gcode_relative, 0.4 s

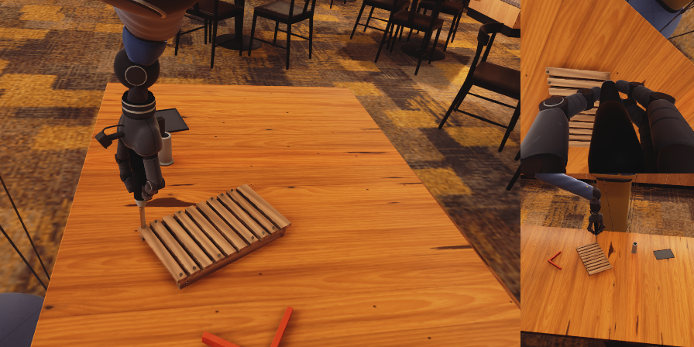R 526 -97 150, -3 0 -100, -50 87 2, 16, tips 0 -20 175, 15 22 178, -15 15 175. Base. Camera 592 -812 708, 20 79 -58, 98 -18 10

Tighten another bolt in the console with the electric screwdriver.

G91 G1 X0.2 Y-0.3 Z-0.2 A0.0 B0.0 C0.0 S0.9
